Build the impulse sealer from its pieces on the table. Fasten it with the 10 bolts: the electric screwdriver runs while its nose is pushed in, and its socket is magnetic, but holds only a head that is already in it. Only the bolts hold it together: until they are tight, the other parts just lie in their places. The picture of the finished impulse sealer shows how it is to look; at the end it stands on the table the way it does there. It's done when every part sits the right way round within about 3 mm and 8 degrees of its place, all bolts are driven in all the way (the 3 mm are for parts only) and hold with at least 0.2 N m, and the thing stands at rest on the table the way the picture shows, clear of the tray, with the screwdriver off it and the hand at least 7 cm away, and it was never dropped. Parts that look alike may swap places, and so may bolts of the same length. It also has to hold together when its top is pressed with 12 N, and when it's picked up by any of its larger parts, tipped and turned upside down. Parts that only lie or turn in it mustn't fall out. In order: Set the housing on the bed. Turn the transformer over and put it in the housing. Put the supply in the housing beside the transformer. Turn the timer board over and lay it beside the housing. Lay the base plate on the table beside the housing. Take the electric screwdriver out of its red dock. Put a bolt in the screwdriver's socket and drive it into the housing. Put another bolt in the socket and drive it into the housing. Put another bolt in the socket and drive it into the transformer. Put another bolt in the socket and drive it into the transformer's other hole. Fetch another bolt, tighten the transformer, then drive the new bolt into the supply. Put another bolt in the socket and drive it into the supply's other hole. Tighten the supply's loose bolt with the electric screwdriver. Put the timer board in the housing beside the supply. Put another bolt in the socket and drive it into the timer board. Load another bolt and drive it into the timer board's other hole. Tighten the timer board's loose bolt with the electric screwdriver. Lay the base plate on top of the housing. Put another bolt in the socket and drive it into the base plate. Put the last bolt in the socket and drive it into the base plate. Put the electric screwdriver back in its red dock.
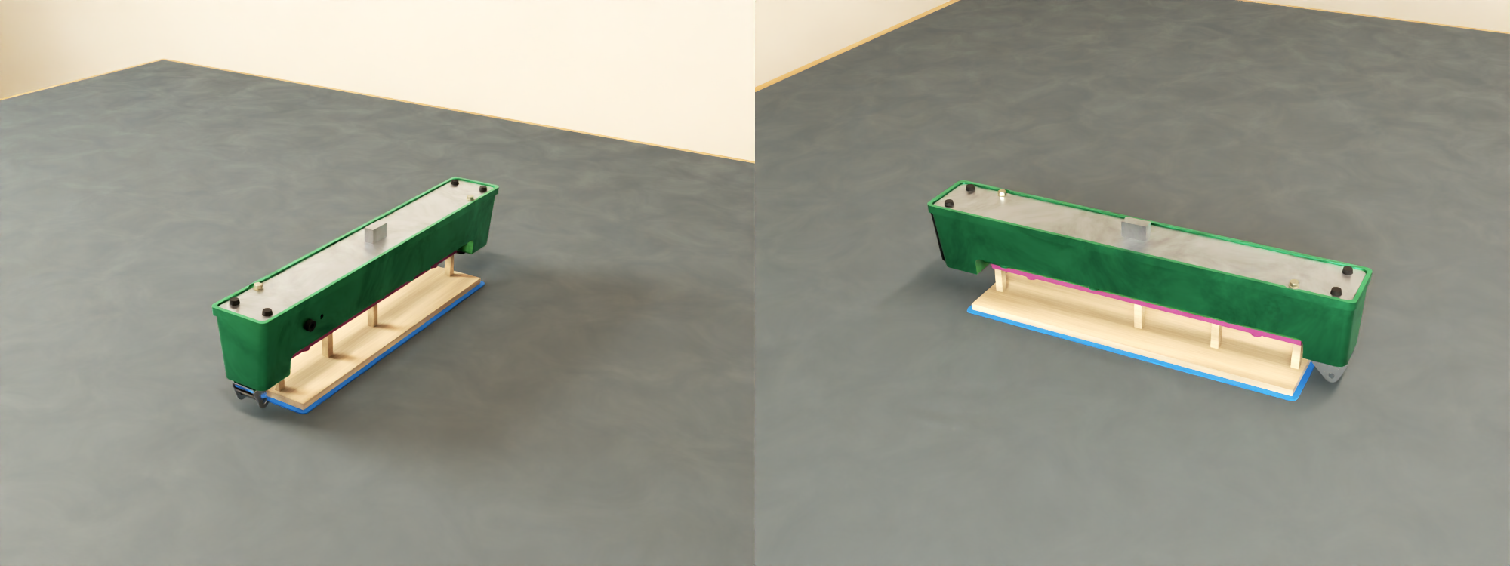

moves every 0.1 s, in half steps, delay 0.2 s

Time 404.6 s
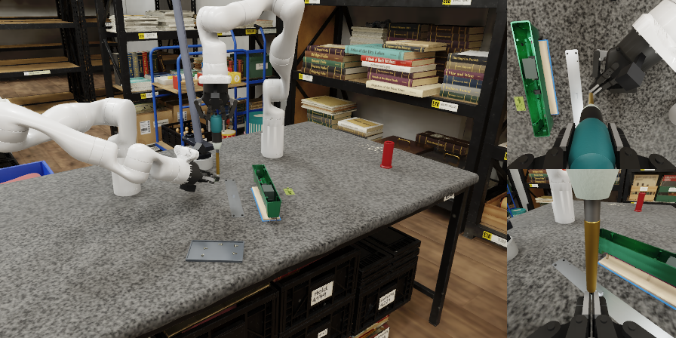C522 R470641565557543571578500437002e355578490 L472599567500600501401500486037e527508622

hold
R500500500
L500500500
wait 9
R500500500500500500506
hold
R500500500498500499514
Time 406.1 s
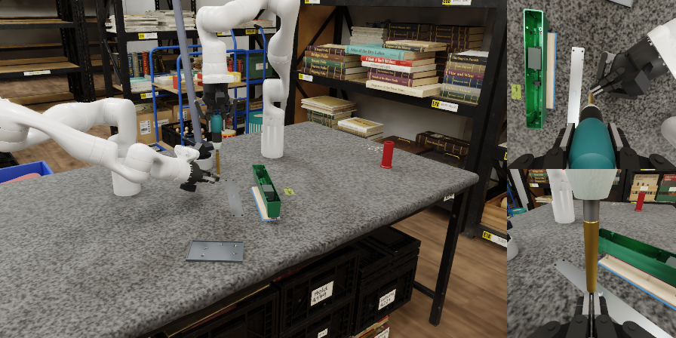C522 R470641565556543571578500437002e355577490 L472599567500600500403500476037e525507625

R500500500498500499504
R500500500500500500500
hold
hold
hold
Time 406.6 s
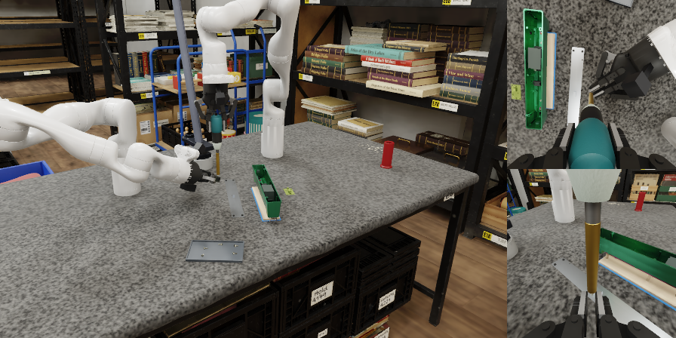C522 R470641565556543570578500437011e355577490 L472599567500600500403500476037e525507625

R499498497500500500507
R495494491
R488488482500502500500 L502494501
R479480468503504503500 L504488500
R479480457507514509500 L521484502
R490488451514532519500 L554490505500504500500
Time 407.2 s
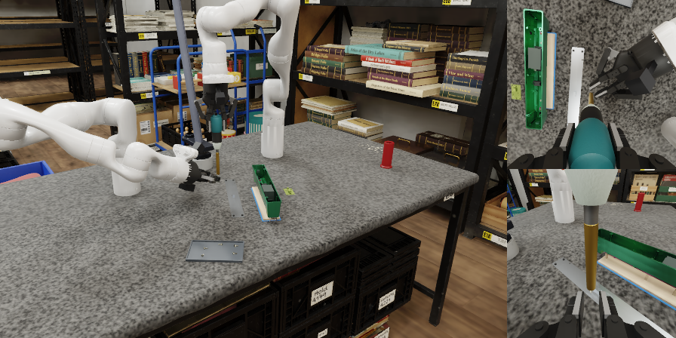C522 R469640563557543570578500437017e353576491 L472599567500600500403500476037e525507625

R499498450520546525500 L585496509500506500500
R504506448523554529500 L599500510502508501500
R505510446525558529503 L602500514502508501500
R507510447526558532503 L607502513500508500500
R507508447526560532497 L601504511500506500500
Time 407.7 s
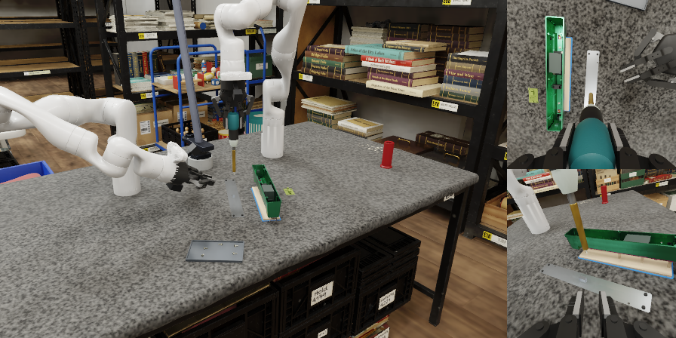C522 R467638550569546556553522418017e342567498 L488597569500600500402500480037e534503632

R505510446526560532500 L588508512501506498500
R503510445525560534500 L563518509501504498500
R505510446523560533500 L531534504
R504508448523558533500 L508544501
R505510446526558532500 L500538500
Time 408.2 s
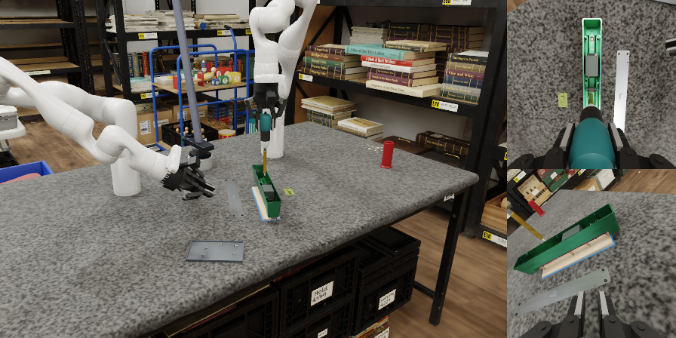C522 R468640536577558528494551414014e344549504 L512600572500600500401500485037e544500641

R505510446526560532500 L500524500
R504510448523560533503
R504508452521554532500
R503506460517544526500
R503504467515536521495
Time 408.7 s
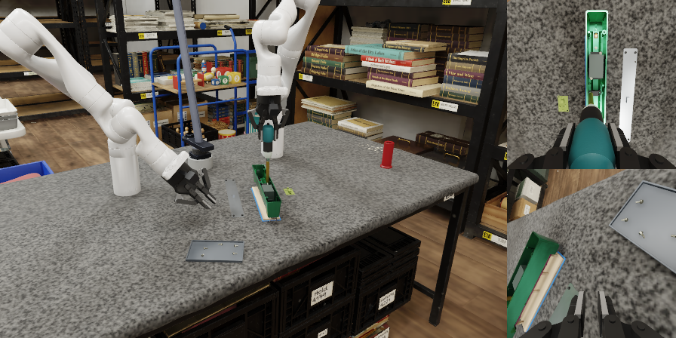C522 R470643522565576505437557447014e365524512 L513608572500600501401500485037e545501638

R501504470514534519500
R502502473512530518500
R502504475512528518500
R503504477510526517500
R503504477510526517500
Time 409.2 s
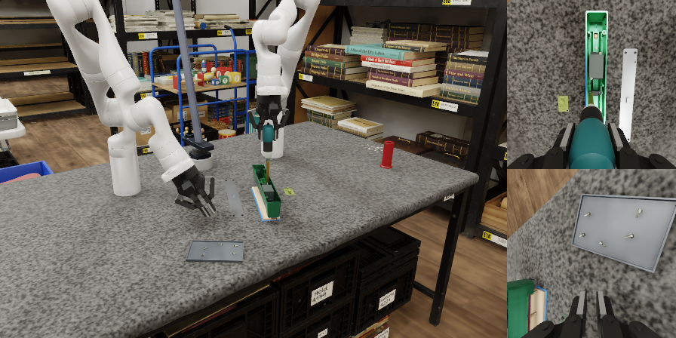C522 R470645513549587497414548482012e393507526 L513608572500600500401500485037e545501638

R500504478510526517500
R499504476510526517500e592496550
R500506478511526515503e591504546
R501506477511526515503
R501508477512528518503e584520532
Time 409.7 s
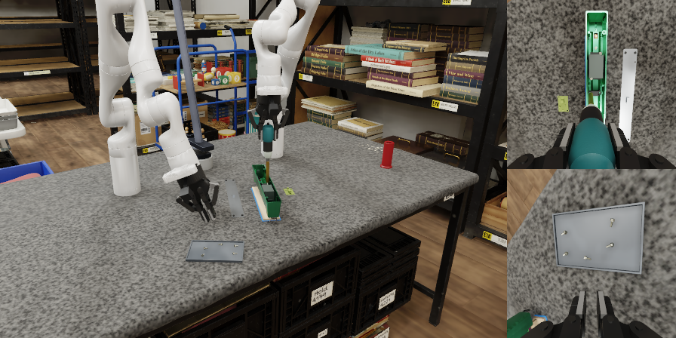C522 R471645507536593496407536509012e417503540 L513608572500600500401500485037e545501638

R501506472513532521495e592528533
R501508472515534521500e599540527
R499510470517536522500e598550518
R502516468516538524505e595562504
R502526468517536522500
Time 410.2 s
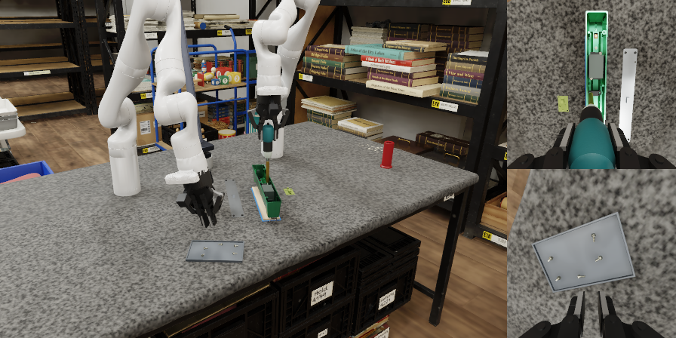C522 R471646500520598500410519539014e440509548 L513608572500600500401500485037e545501638

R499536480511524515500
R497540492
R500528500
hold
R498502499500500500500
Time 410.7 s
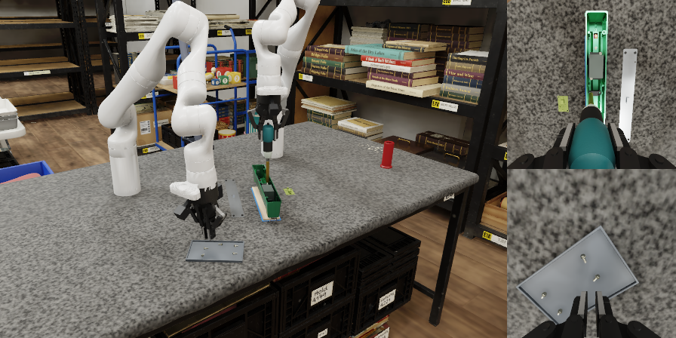C522 R472652494507599507421501561009e456522546 L513608572500600500401500485037e545501638

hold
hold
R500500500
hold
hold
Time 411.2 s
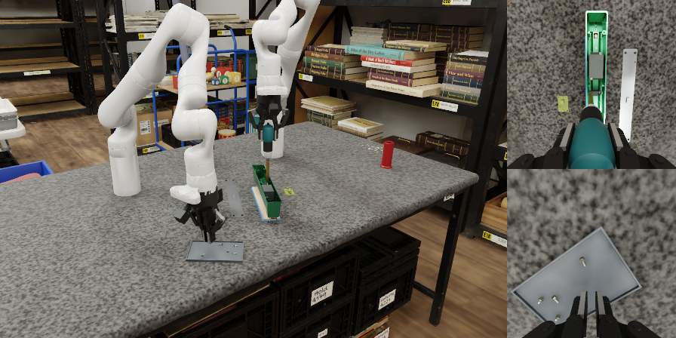C522 R472654494507599508421501561009e456522546 L513608572500600500401500485037e545501638

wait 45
R502496501500494500500 L500500500
R503494503498488499500 L501502503
R508488507496476500500 L501506503
R510484513494464504500e503490525 L501506503e510504497
R515476517492452503500 L500506500
R515474517492446503500 L499506502
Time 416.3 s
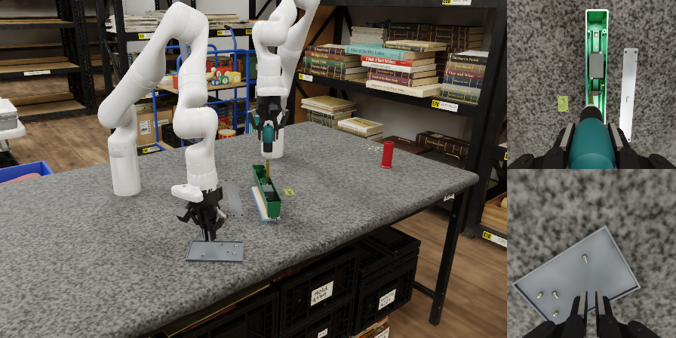C522 R472653495506600507415501553009e455521547 L513609572500600500401500485037e545501638

R515476517492450503500 L497504501
R516478515494458504500
R507486509497470503500 L500506500
R504490506497482501500
R501496503497492501500
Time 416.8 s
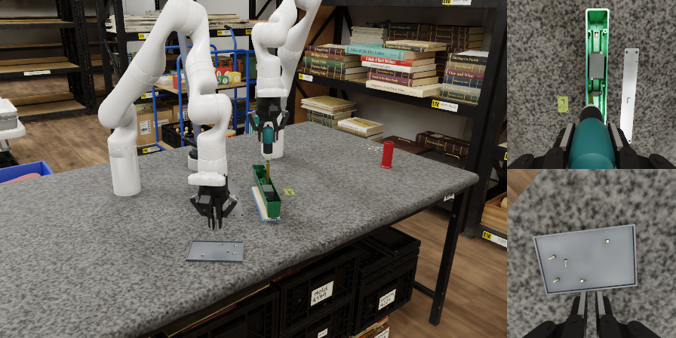C522 R476647499501600502401501512009e454516554 L513610573501600500401501485037e546502638

L499504502
R500502500
hold
hold
hold
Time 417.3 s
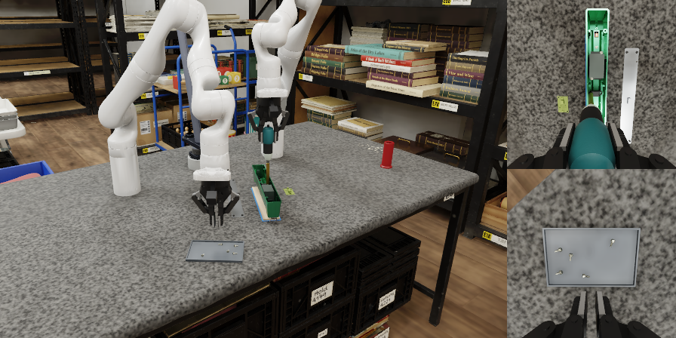C522 R477645499500600500400500503009e453515555 L513610572500600500401501485037e546502638

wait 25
R507502494503506499500
R521506485507518499500
R533514472512530498500
R542524465516540498500
R536534469513534499500
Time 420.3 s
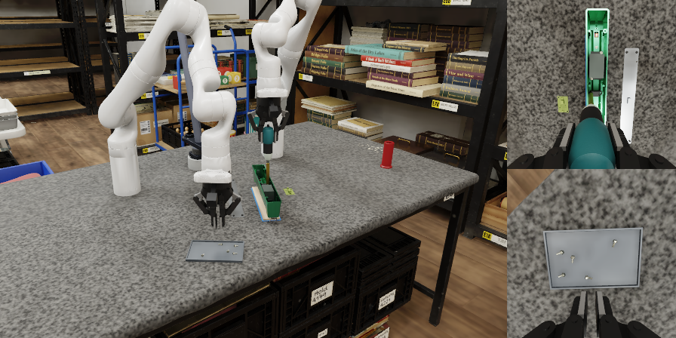C522 R479646498501600502400500509009e455517553 L513610572500600500401501485037e546502638

R519538484507518499500
R506530496
hold
hold
hold
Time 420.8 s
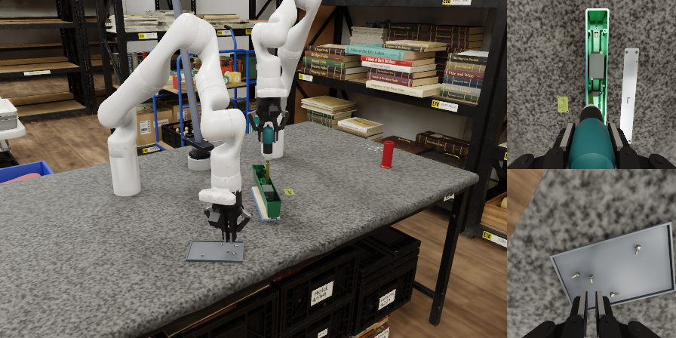C522 R485654492503599510405499531009e461528544 L513610573501600500401501485037e546502638

hold
hold
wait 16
R500506500500498500500e506506500
R498510499500494500500
R499516502502490501500
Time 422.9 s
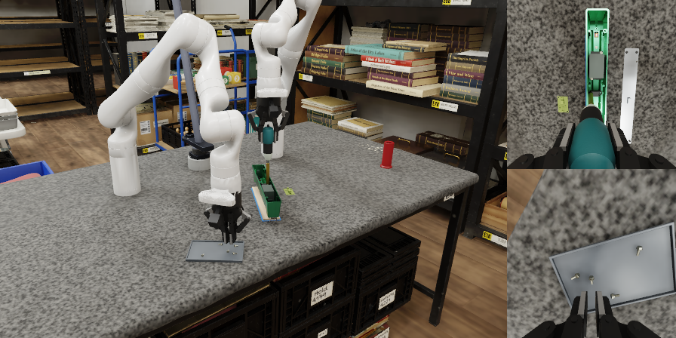C522 R486654493503599510405500531009e461528544 L513610572500600500401500485037e546502638

R499518502500490500500
R499522502500492500500
R499520502
R498514499
R500508500
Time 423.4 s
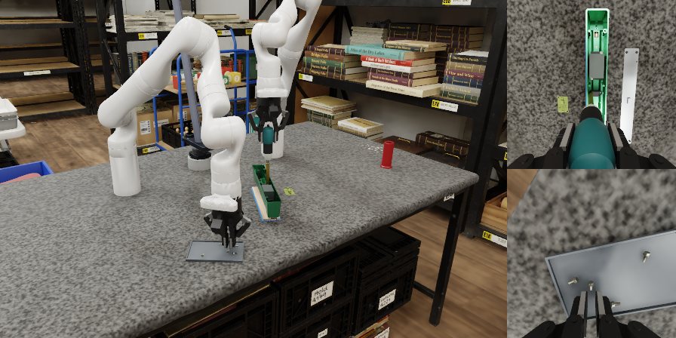C522 R485658493502599511403500524009e462530543 L513610572500600500401500485037e546502638

R500506500
R500506500500500500495
hold
R500506500500500500494
R500500500
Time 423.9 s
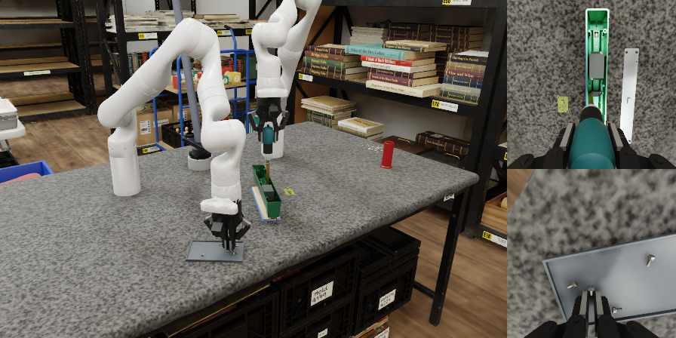C522 R485659493502599510403500524002e462531542 L513610572500600500401500485037e546502638

hold
hold
R500506500
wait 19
L499500502
L499496502
L499494502
hold
L498496499
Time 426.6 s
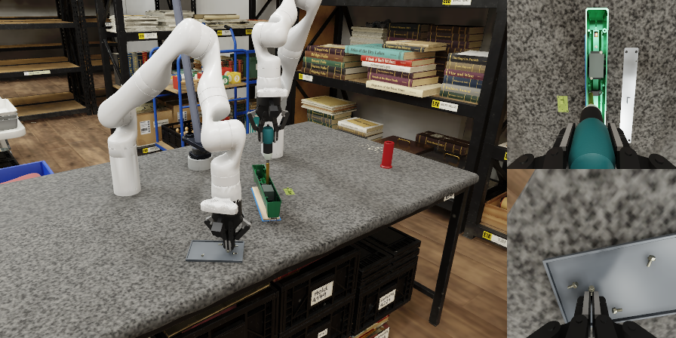C522 R485659493502599510403500524002e462531542 L513610573500600500401500485037e546502638

hold
L500502500
L500504500
L500504500
L500504500
hold
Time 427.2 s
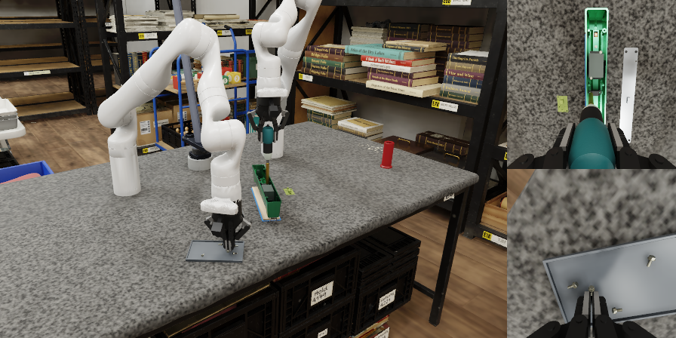C522 R485659493502599510403500524002e462531542 L513610573500600500401500485037e546502638

hold
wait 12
L500500500
L500496500
L500494500
L501494498
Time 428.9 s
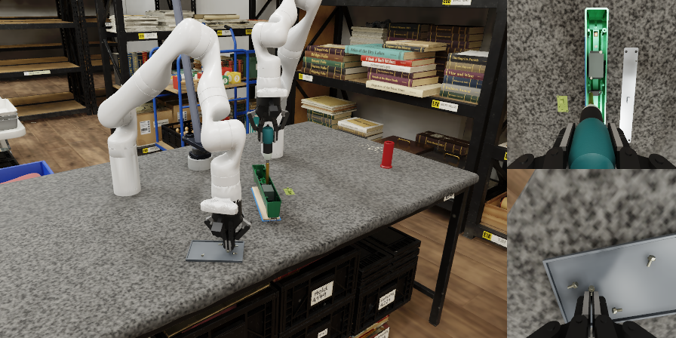C522 R485659493502599510403500524002e462531542 L513610573500600501401500485037e546502638

hold
L501500498
L498502499
L500504500
L500504500
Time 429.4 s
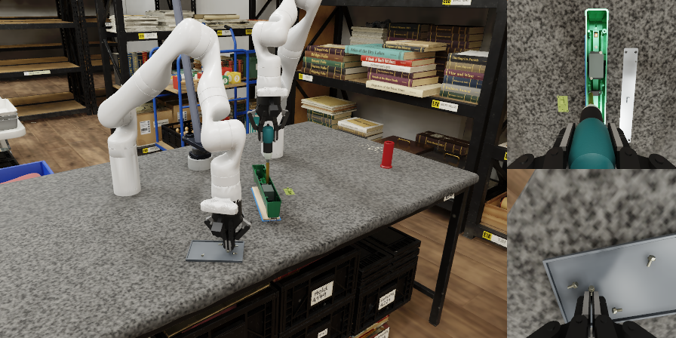C522 R485659493502599510403500524002e462531542 L513609572500600500401500485037e546501638

L500504500
hold
hold
hold
hold
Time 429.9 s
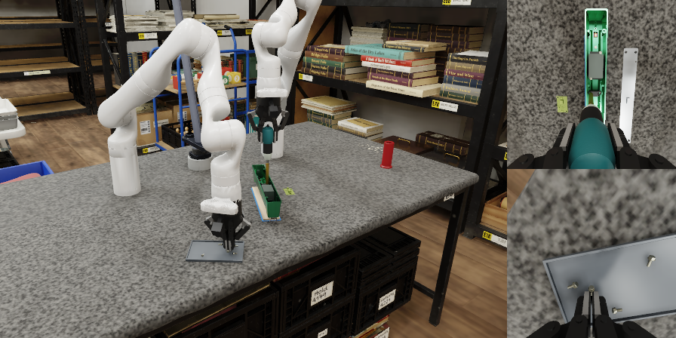C522 R485659493502599510403500524002e462531542 L513610572500600500401500485037e546502637

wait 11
L502498501
L502494501
L504494502
L504496502
hold
L502500501
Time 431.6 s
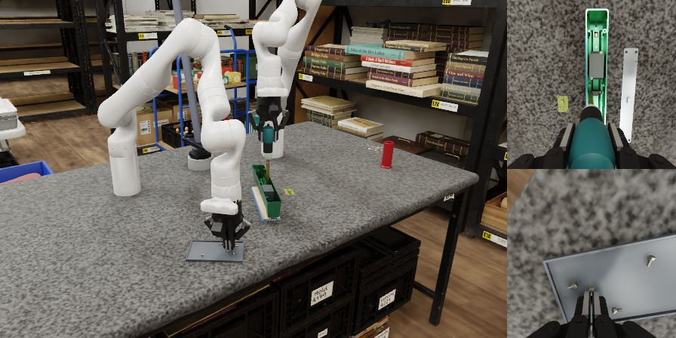C522 R485659493502599510403500524002e462531542 L513609573500600500401500486037e546501638

L500502500
L500504500
L499504502
L499504502
hold
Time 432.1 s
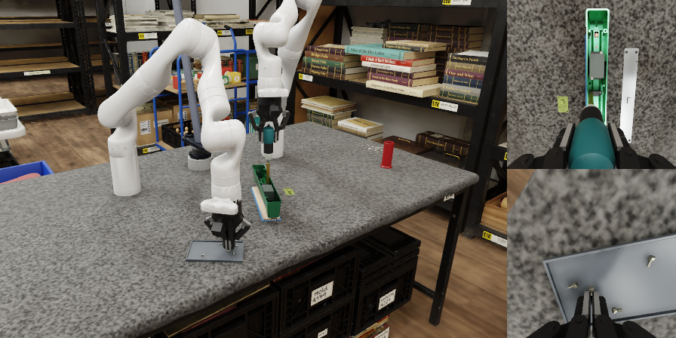C522 R485659493502599510403500524002e462531542 L513610573500600500401500485037e546501638

L502504501
hold
hold
hold
hold
hold
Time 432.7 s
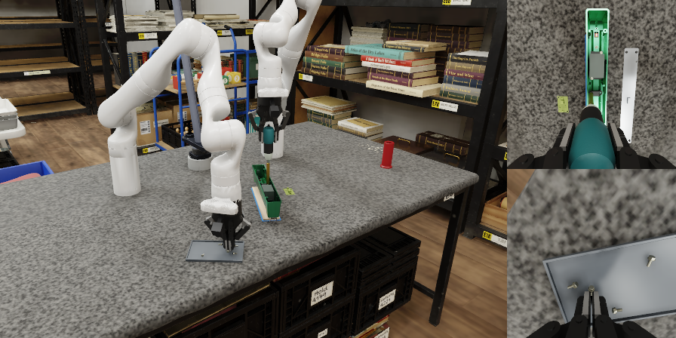C522 R485659493502599510403500524002e462531542 L513610573500600500401500486037e546501638

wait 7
L500498500
L500494500
L501494503
R499506502
hold
L500500500
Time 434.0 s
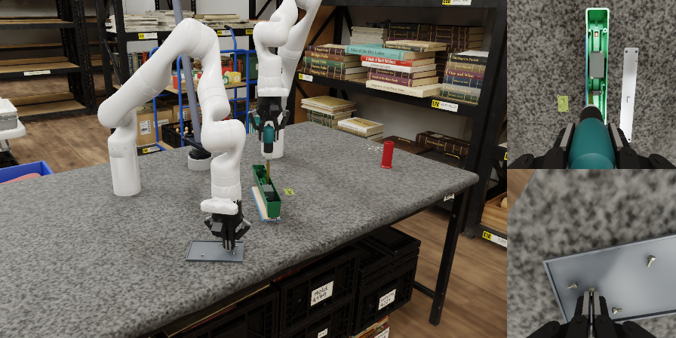C522 R485659493502599510403500524002e462531542 L514609573500600500401500485037e546501638

L500504500
L502506501
L502504501
L502504501
hold
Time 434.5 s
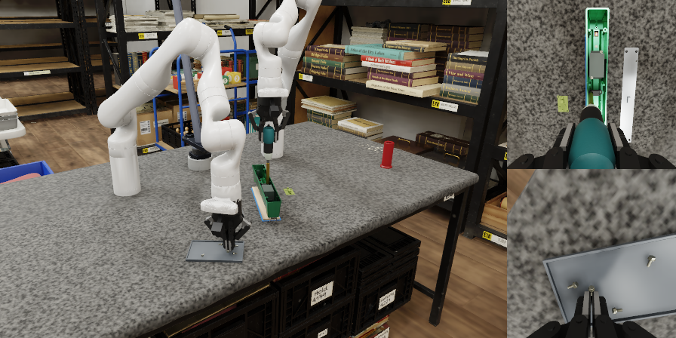C522 R485659493502599510403500524002e462531542 L513610573500600500401500486037e546501638

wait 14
L502498501
L500494500
L499494497
L499496493
hold
L499500497
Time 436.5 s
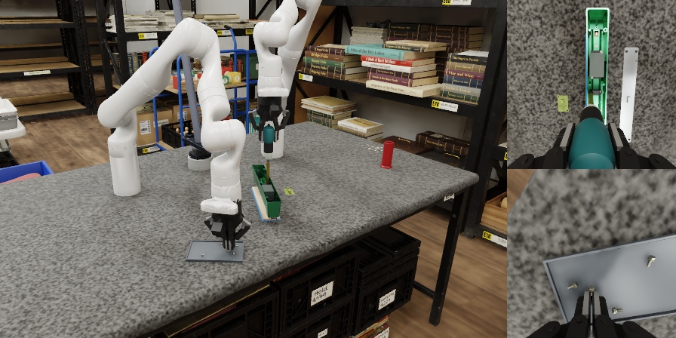C522 R485659493502599510403500524002e462531542 L513609573500600500401500485037e546501639

L500502500
L500504500
L500504500
L500502500
hold
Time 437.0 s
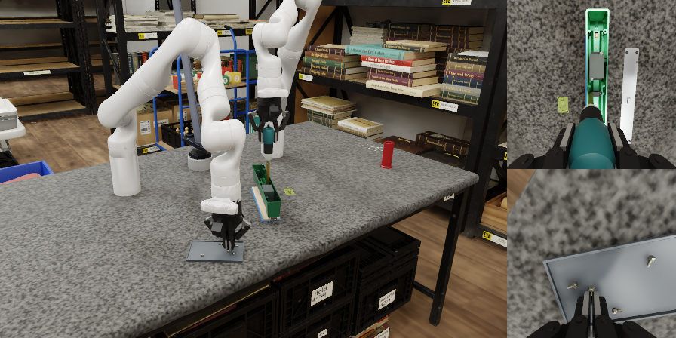C522 R485659493502599510403500524002e462531542 L513610572500600500401500486037e546502638

hold
hold
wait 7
L499498502
L497500501
L497502501
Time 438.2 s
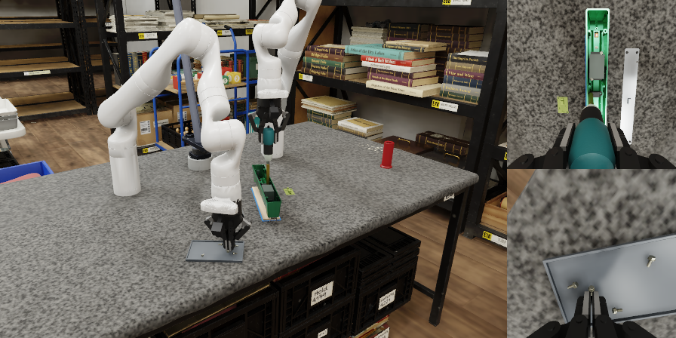C522 R485659493502599510403500524002e462531542 L513611572500600500401500485037e546502637

L497504501
hold
hold
L501502498
hold
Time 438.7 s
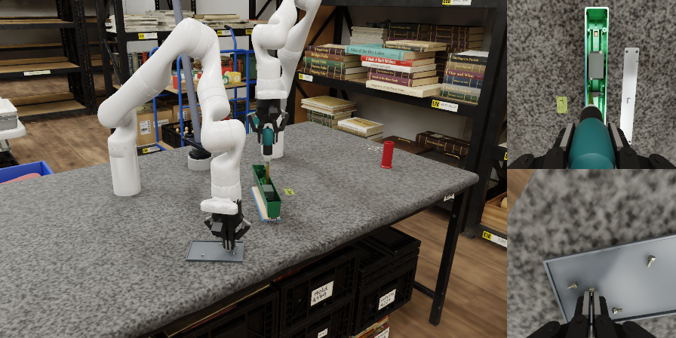C522 R485659493502599510403500524002e462531542 L513611573500600500401500485037e546502637

L503502497
L504502500
L506502502
L502500505
L500500504
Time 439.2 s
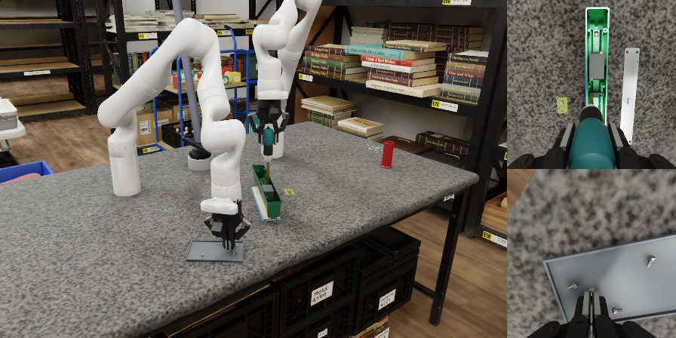C522 R485659493502599510403500524002e462531542 L513611572500600500401500486037e546502637

L498500504
L497500503
L495500502
L496500498
hold
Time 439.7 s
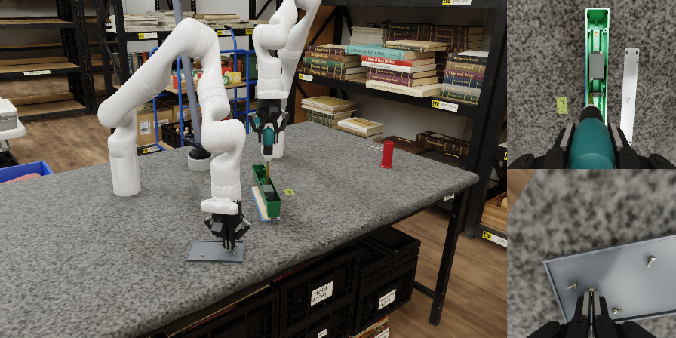C522 R485659493502599510403500524002e462531542 L513611573500600499401500485037e546501638

L503500499
hold
hold
hold
hold
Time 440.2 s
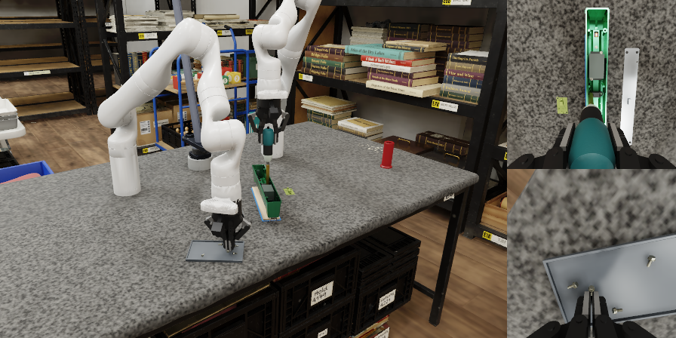C522 R485659493502599510403500524002e462531542 L513611573500600500401500485037e546501638

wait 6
R499502502
R499490502 L500504500
R498476504501498498500 L503508499
R498462510497490490500 L503510499
R493462523493480484500 L502512501
R491476533490470477500e431432506
R491486537490466472500e408434482
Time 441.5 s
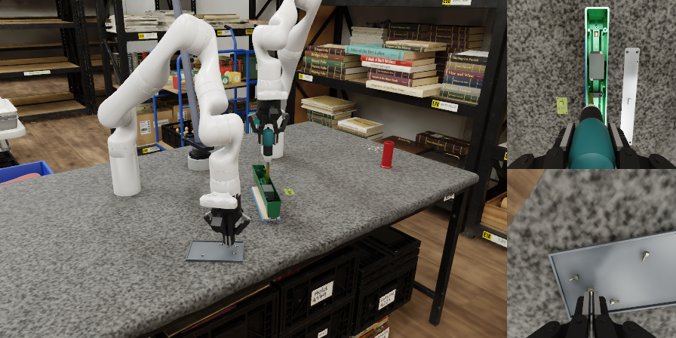C522 R485655494505599510402503521002e459527543 L513612572500600500401500486037e546502637

R489494539492466471500e396446464
R492490536492468473500e396458460
R491492533491470475500
R491492533493470475500e397482450
R489494532493470475500
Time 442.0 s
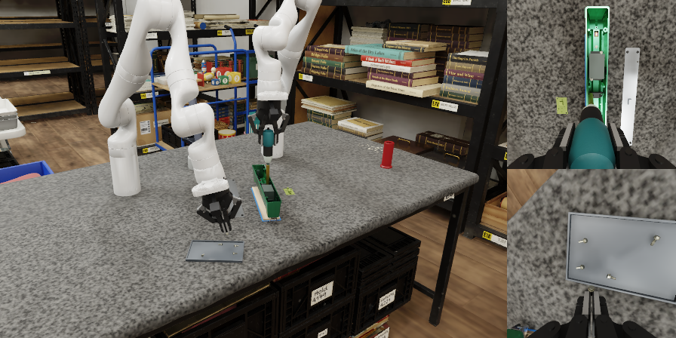C522 R483651503525597506404526491002e437512539 L513612572500600500401500485037e546502637

R490492530493472474500e388504435
R491494533495472474500e385516432
R489496532495472476500e382528428 L500508500
R490496535493470475500
R489492537492466471500e372556426 L502508501
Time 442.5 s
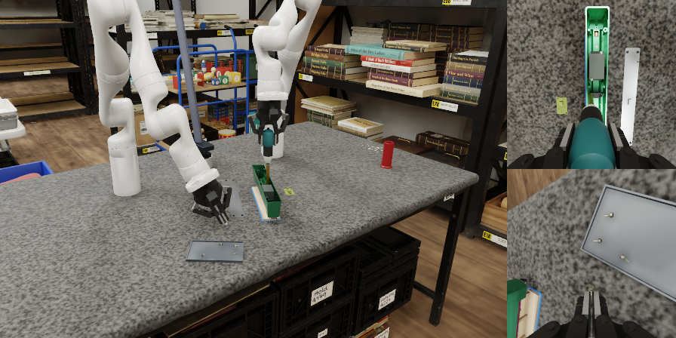C522 R480650512543590508418543463002e411511525 L513612572500600500401500485037e546502637

R490492541493464469500
R489492543492462467500 L502508501
R488492551490456461500
R484490556489450459500
R483490562488448456500 L502502501
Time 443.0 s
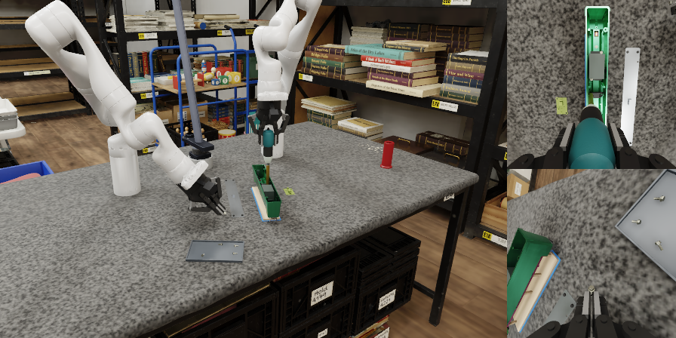C522 R477648522560578518446556437002e380524508 L513612572500600500401500485037e546502637

R483490564488446454500 L502498501
R482490566488444454500 L502498501
R480490565486442455500 L502500501
R478490569486442455500
R477492566488444456500 L500500500
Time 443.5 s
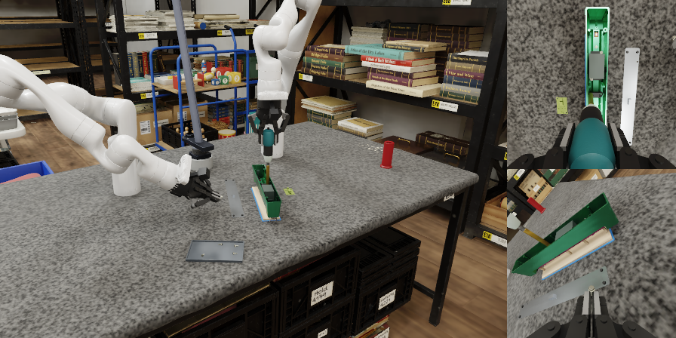C522 R473645538572555542506556417002e351555497 L513612572500600500401500486037e546502637

R477492566487442458500
R480494565488446461500
R493496564491456468500
R508498559494468478500
R518500546
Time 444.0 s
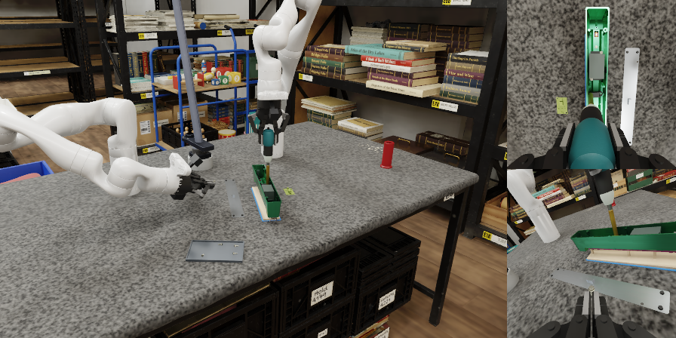C522 R467642555562535571564530429002e346581493 L513612572500600500401500485037e546502637

R518500529499494497500
R511500515
hold
hold
hold
